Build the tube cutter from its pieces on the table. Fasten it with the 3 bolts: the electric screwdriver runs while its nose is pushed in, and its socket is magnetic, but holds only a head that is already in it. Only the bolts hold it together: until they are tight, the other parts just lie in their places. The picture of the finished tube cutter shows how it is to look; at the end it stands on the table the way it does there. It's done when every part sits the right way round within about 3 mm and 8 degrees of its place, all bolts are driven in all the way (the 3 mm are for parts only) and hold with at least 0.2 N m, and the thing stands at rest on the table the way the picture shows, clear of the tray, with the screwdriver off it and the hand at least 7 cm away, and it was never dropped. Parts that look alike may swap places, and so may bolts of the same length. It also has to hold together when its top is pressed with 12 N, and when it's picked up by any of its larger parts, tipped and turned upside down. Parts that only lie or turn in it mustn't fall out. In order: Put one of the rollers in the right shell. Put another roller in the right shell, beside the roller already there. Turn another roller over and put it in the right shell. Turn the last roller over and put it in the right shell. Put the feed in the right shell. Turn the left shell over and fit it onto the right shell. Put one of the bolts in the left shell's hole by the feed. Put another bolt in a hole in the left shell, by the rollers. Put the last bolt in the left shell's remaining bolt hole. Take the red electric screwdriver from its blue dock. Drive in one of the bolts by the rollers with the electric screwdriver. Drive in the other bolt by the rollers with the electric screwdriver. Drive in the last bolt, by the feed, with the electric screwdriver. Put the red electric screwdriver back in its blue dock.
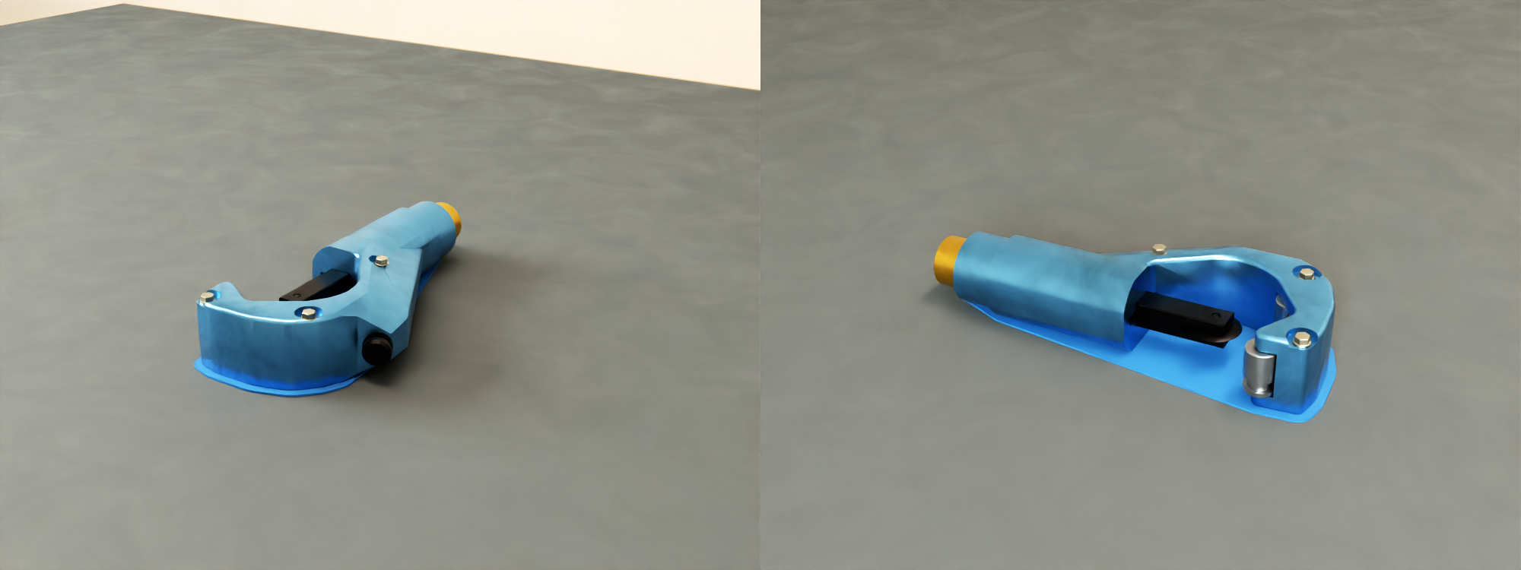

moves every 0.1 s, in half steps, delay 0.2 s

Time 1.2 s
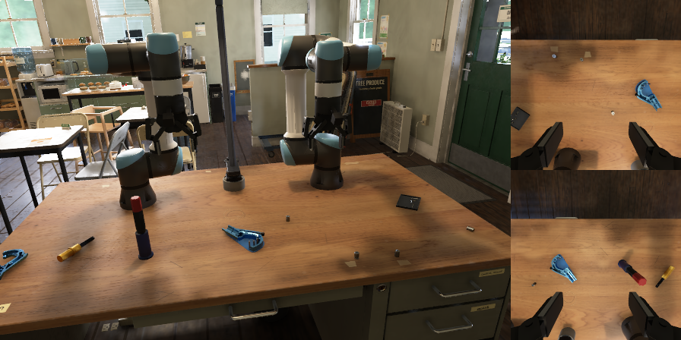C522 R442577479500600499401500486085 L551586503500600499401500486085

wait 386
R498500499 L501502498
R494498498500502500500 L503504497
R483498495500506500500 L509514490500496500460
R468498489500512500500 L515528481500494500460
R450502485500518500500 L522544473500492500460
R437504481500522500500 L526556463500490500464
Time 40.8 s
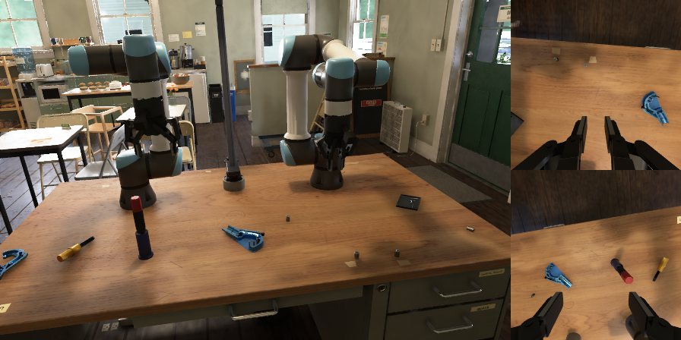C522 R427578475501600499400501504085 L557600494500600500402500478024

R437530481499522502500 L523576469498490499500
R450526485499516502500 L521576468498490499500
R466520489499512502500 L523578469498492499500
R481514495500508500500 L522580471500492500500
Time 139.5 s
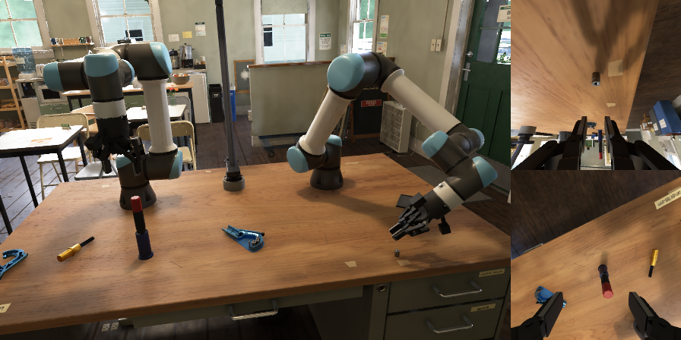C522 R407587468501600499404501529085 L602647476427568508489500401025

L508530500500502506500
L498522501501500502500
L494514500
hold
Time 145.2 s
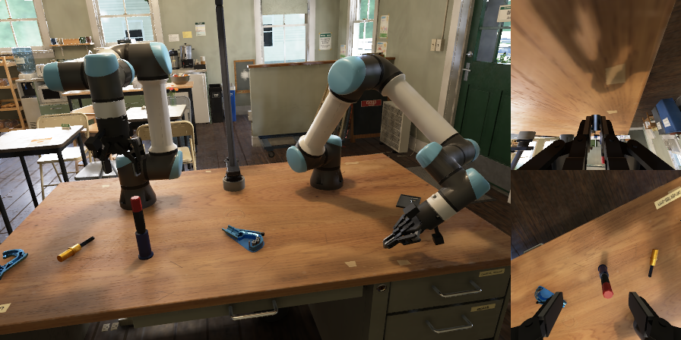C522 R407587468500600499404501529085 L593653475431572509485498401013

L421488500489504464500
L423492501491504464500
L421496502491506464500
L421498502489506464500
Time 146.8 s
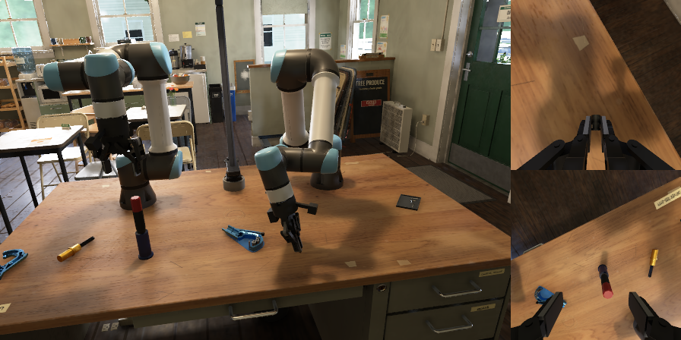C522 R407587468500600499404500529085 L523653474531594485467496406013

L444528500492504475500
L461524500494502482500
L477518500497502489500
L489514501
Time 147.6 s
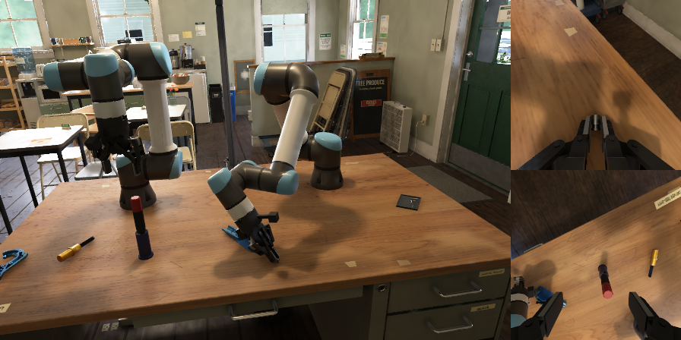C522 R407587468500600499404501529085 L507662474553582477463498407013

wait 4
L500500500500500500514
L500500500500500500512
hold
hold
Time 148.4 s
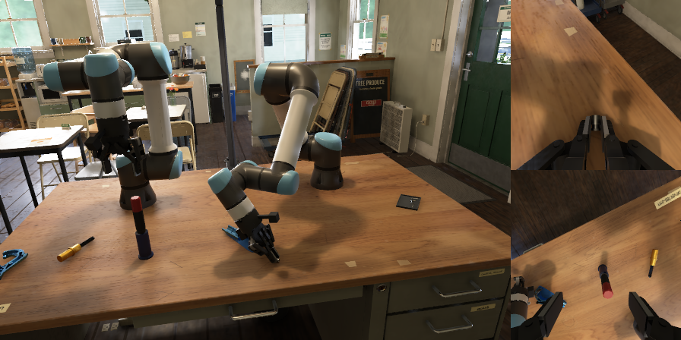C522 R407587468500600499404501529085 L507662474553582477463498407024

hold
L500498500
L500494500
L500490500
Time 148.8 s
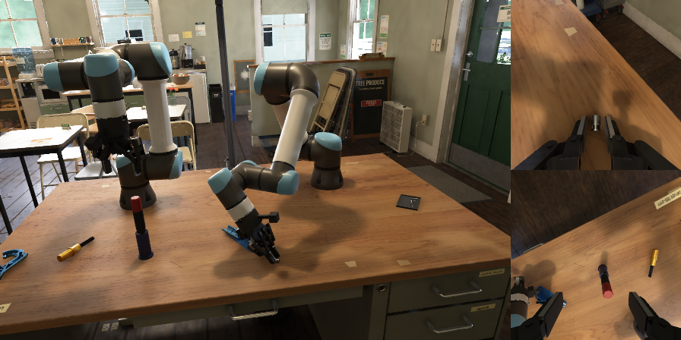C522 R407587468500600499404501529085 L507662474553582477463499407025

L502488501503500505500
L502486499505500512500
L505488497508500519500
L505492497512500526500
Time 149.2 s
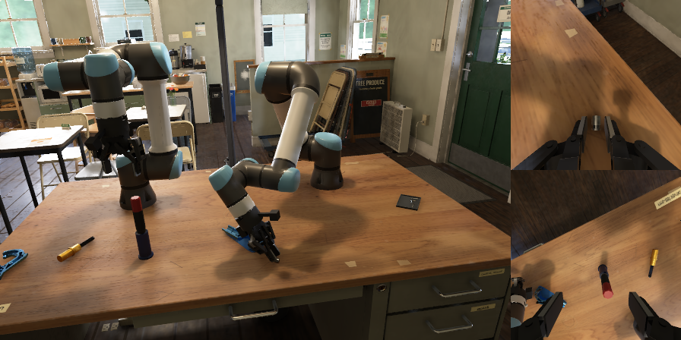C522 R407587468500600499404501529085 L508660474551583478463499407025

L507498498513500530500
L505498497514500533500
L505500497516500535500
L505498497516500535500
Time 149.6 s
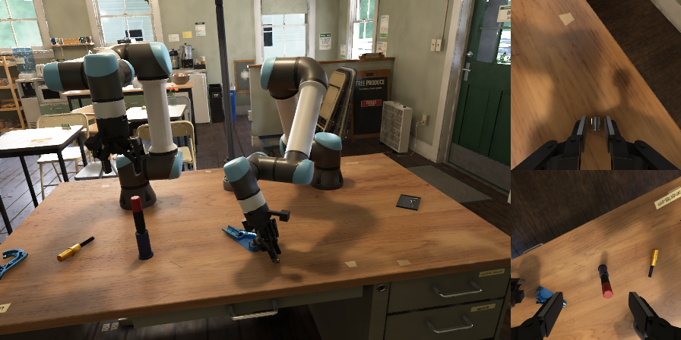C522 R407587468500600499404501529085 L509658473534593485463499407025

L507498498514500535500
L507498498514500535500
L507498496516500535500
L507498498516500535500
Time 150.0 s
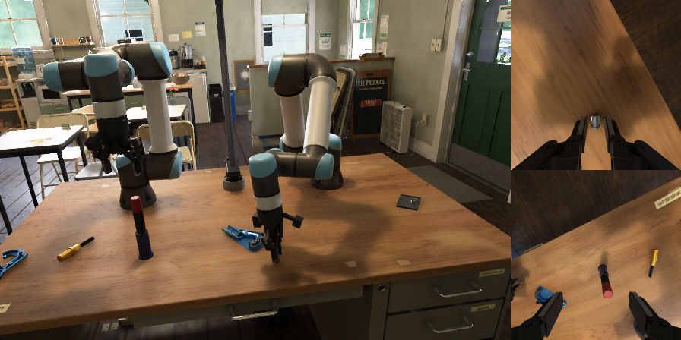C522 R407587468501600499404501529085 L510658473509599495463499407025

L507498498516500535500
L507498498515498537500
L507498496515498537500
L507496498516500535500
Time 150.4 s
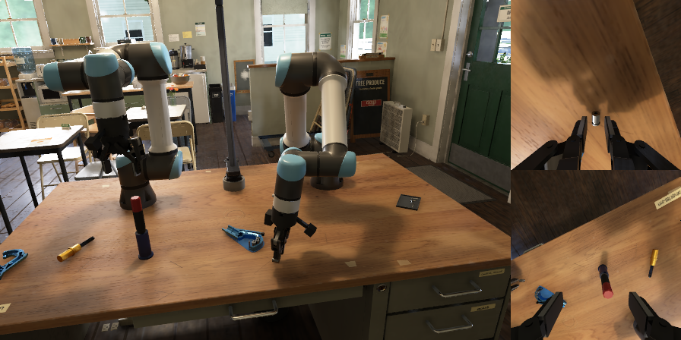C522 R407587468500600499404501529085 L511657472483598506463499407025

L507496498516500535500
L507498498514500535500
L507498498514500535500
L507496498514500535500
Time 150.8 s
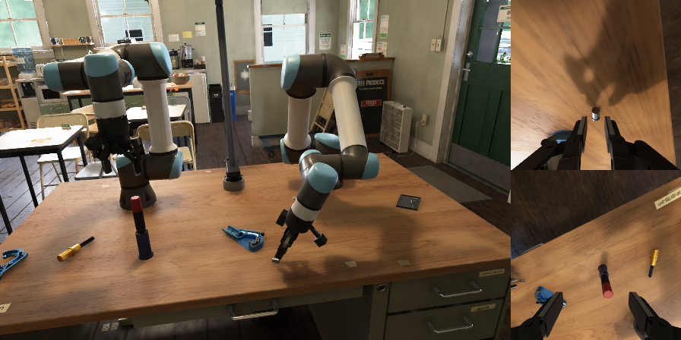C522 R407587468500600499404501529085 L513657472458589516463499407025

L507496496515500531500
L507496498513500528500
L502498499509500521500
L502498499505500514500
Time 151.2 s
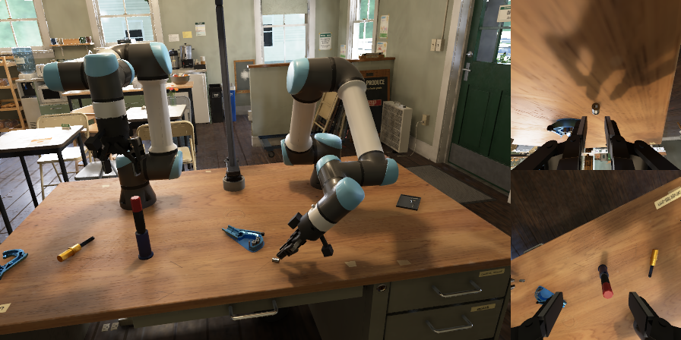C522 R407587468500600499404501529085 L514656471439575524463499407025

hold
L501500498501500502500
L501500498
hold
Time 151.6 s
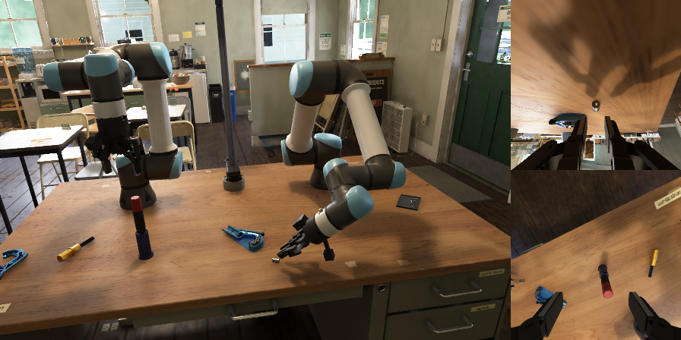C522 R407587468500600499404501529085 L515655471432569526463499407025

hold
L500500500
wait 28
L498504501
L495508503
L491516504502502501500
L488522505
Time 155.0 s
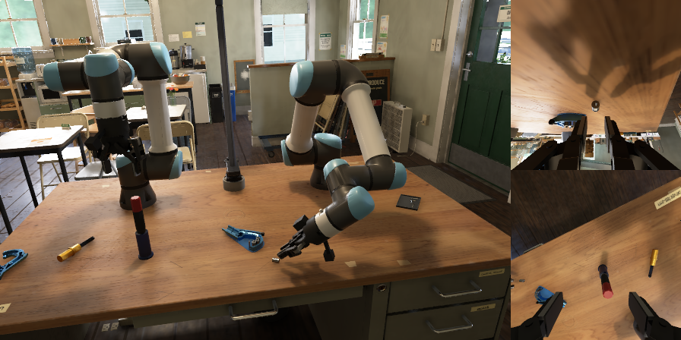C522 R407587468500600499404501529085 L515656471432569526463499407025

L488524505
L490520506499500502500
L493512502
L498506501
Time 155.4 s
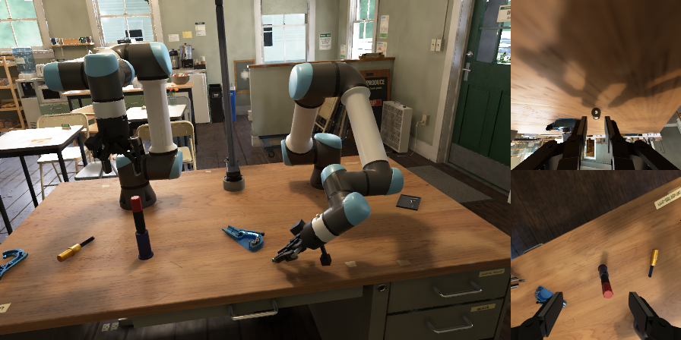C522 R407587468500600499404501529085 L512660472432568527462500407025

hold
hold
L500500500500500500475
hold
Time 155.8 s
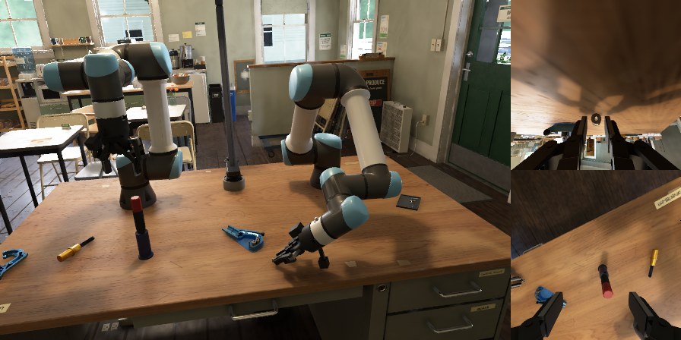C522 R407587468500600499404501529085 L511662472432568527462499407025

hold
hold
hold
hold
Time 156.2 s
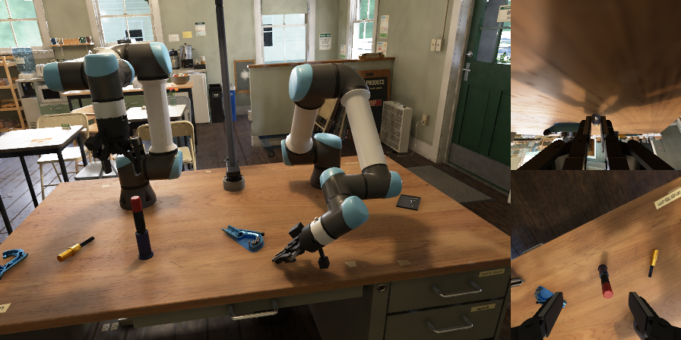C522 R407587468500600499404501529085 L511662472432568527462499407013

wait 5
L500498500
L500496500
L500490500
L498482501499500498500
L495474503498500493500
L492472506496498484500
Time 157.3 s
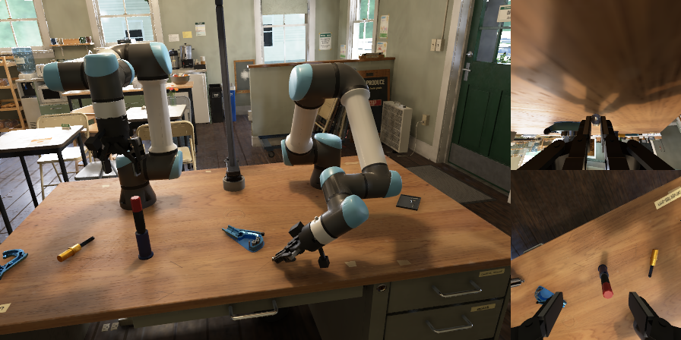C522 R407587468500600499404501529085 L511661472432568527462499407013

L489474510495496478500
L484480512493496471500
L480484513492496467500
L478486513491496464500
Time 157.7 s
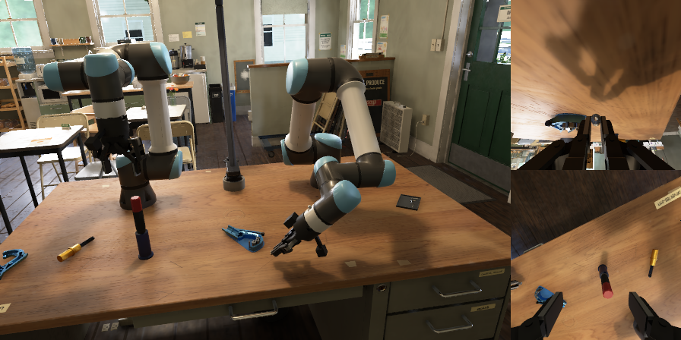C522 R407587468500600499404501529085 L510655474439575524464501407013

L480488513491496464500
L479490515491496464500
L479490515491496464500
L479490515489496464500
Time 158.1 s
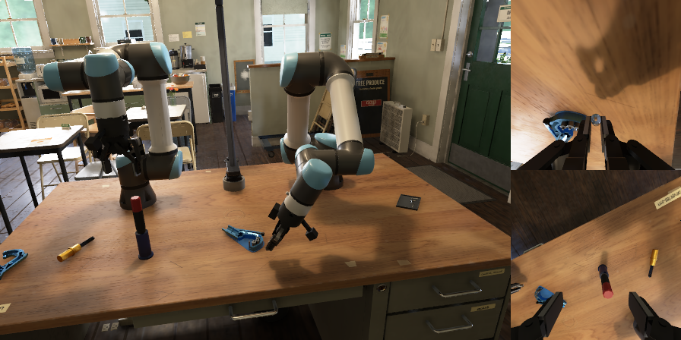C522 R407587468500600499404501529085 L505652477459589518468504405013

L481490516489496464500
L481490516491496464500
L481492516491496464500
L481494516491496464500
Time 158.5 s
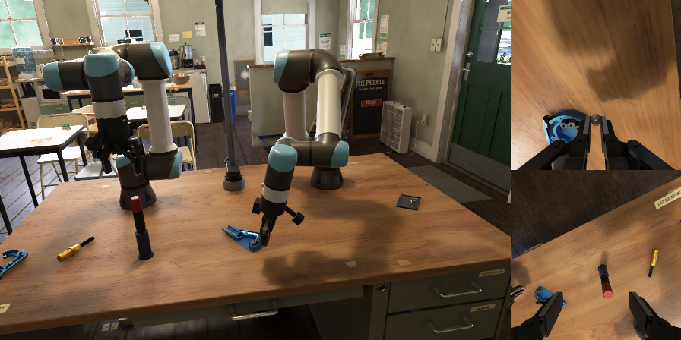C522 R407587468500600499404501529085 L501650480484598510472505404013

L479494515490496466500
L479494515491496464500
L479494515491496464500
L479494515491494464500
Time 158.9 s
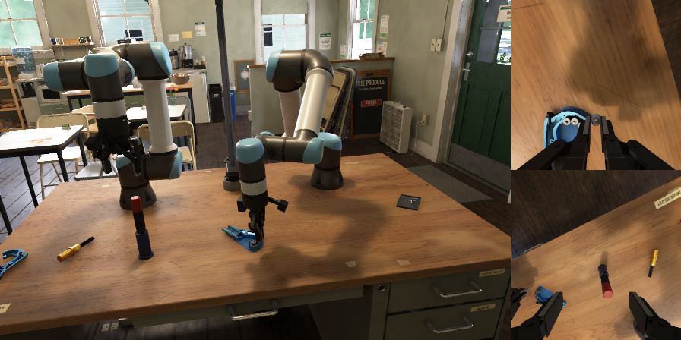C522 R407587468500600499404501529085 L496648483509600503477505403013

L481496516493494465500
L481498516493496465500
L481500516491496464500
L481498516491496464500
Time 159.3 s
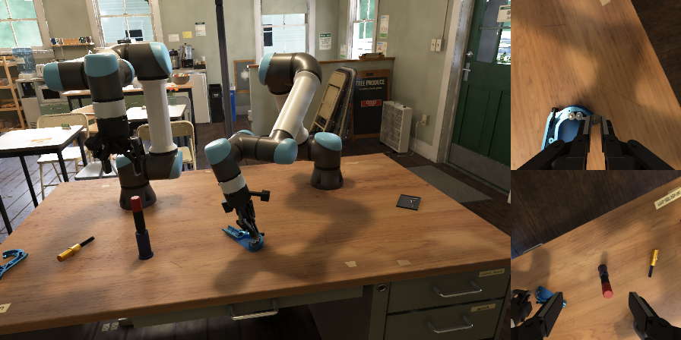C522 R407587468500600499404501529085 L492647487535594498483504402013

L481502516492496467500
L482508514494496469500
L485514509494498476500
L490520506496498484500
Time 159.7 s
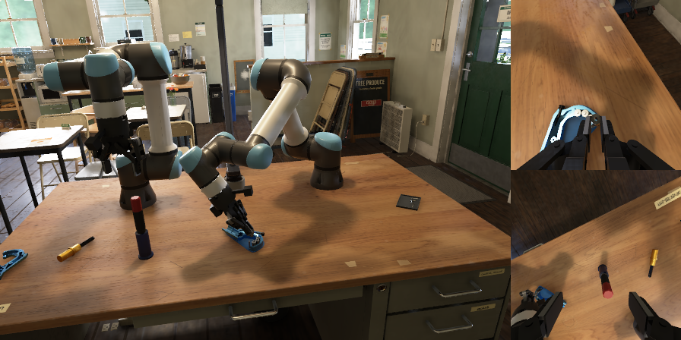C522 R407587468500600499404501529085 L488647490557582494487502401013

L497520503498498493500
L499514502
L500506500500500500500
hold
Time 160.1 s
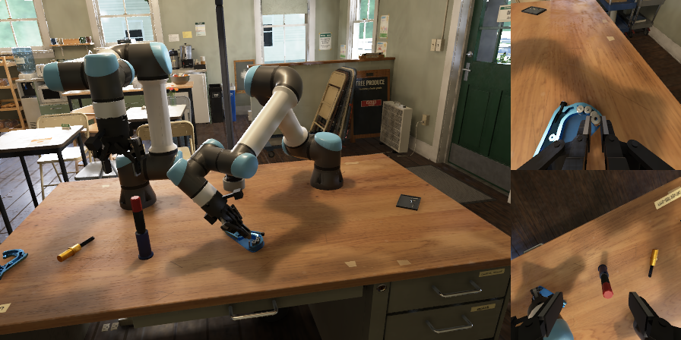C522 R407587468500600499404501529085 L486651492568573493489500401013

L500502500
hold
hold
hold
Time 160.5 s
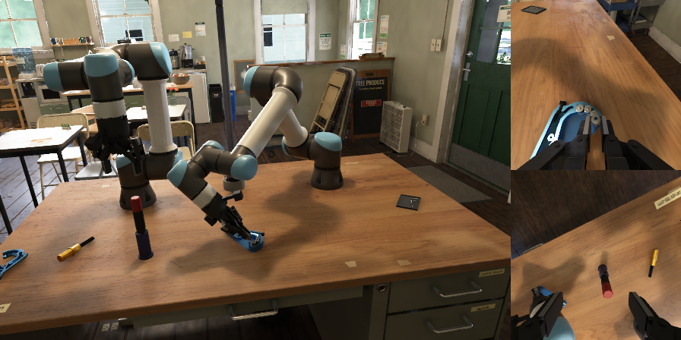C522 R407587468500600499404501529085 L486652492568573493489500401013

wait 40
L500502500502500501500
L500504500504500501500
L500508500504500501500
L498510499
L498512499
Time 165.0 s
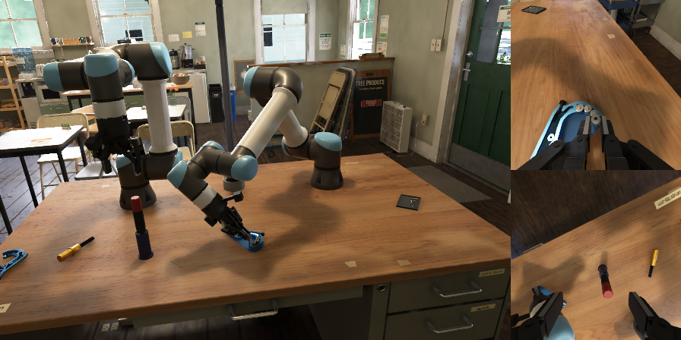C522 R407587468500600499404501529085 L486652492567574494489502401013

L499510502
L500510500
L500510500
L500512500
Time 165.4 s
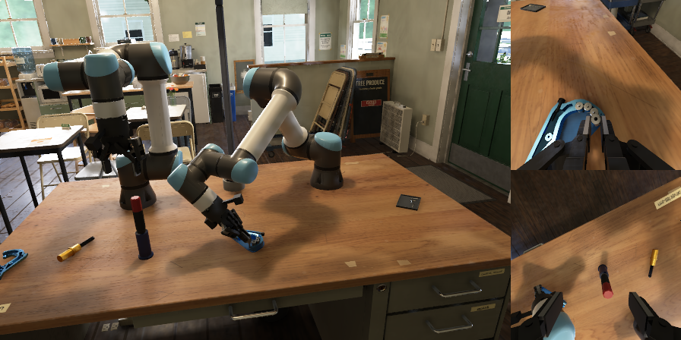C522 R407587468500600499404501529085 L485655492567574494489502401013

L500512500
L500510500
L500510500
L500510500
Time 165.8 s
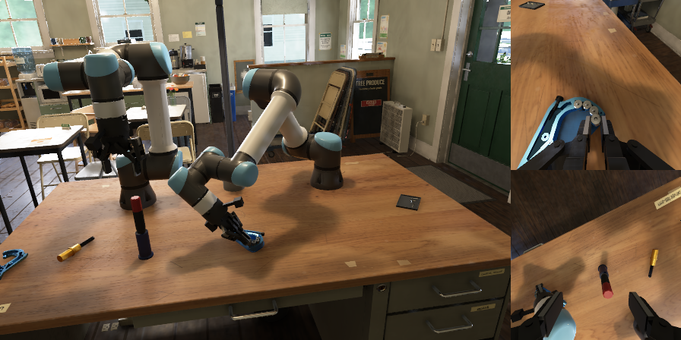C522 R407587468500600499404501529085 L486657492567574494489502401013

L500510500
L500506500
L500504500
hold
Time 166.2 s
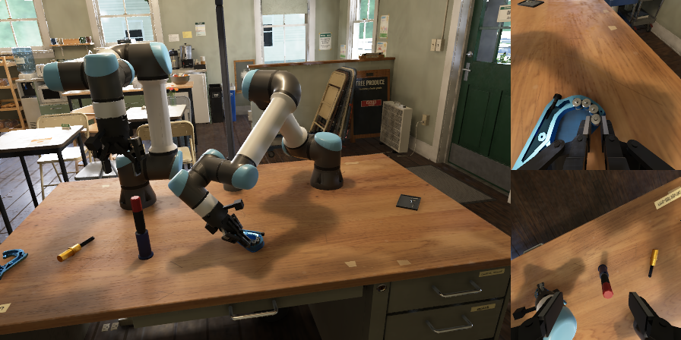C522 R407587468500600499404501529085 L486659492567574494489502401013

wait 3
L500502500501500502514
L500502500501500502506
L500500500500500500500
hold
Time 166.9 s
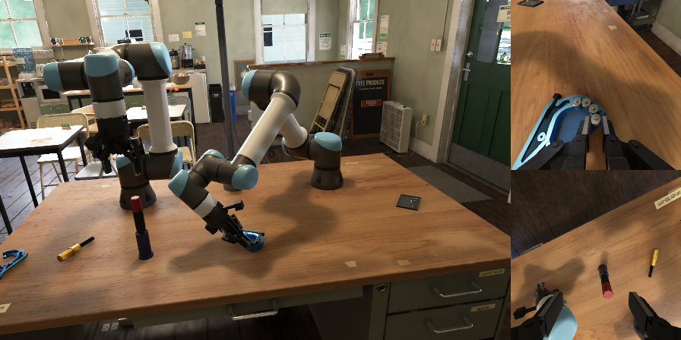C522 R407587468500600499404501529085 L486659492567574495489503401027

hold
L500496500
L498490499
L498478499
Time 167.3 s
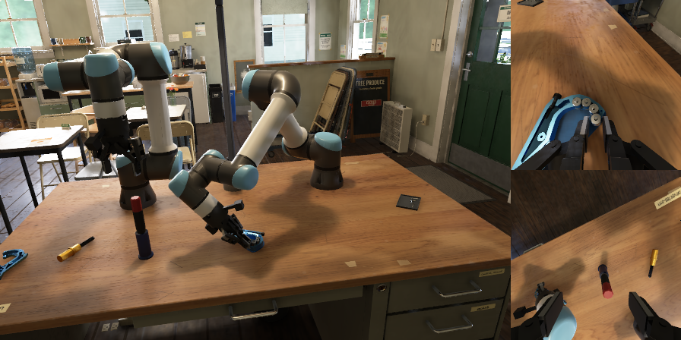C522 R407587468500600499404501529085 L486659492567574495489503401019

L498466499
L498454499
L498454501
L498468501
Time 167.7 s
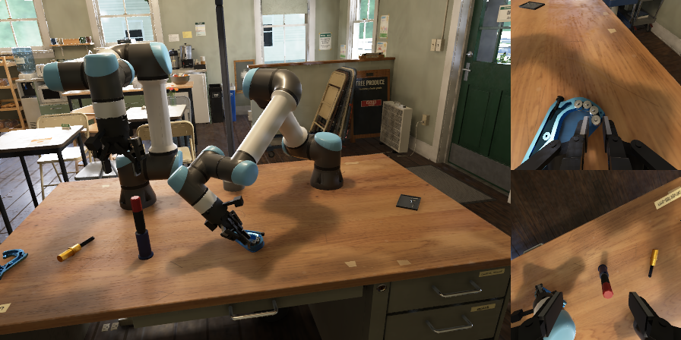C522 R407587468500600499404501529085 L485655492567574494489502401019

L500484500
hold
L500498500
hold
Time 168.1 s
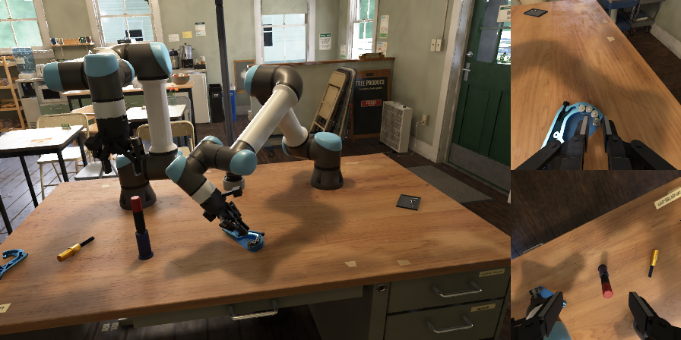C522 R407587468500600499404501529085 L485648492567574494489502401019

hold
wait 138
R496502501502500501500 L500498500
R487504501504502501460 L500494500
R472510505508502500460 L504482499
